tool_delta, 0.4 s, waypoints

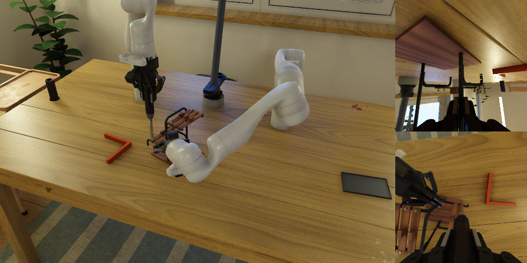R -172 557 1036, 0 100 1, -89 -1 45, 30. L -110 718 977, -30 42 86, -95 0 -32, 6. Camera 814, 0 57 82, 100 1 0

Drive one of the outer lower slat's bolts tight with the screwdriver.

R488499483500501500490 L507498503500501500494
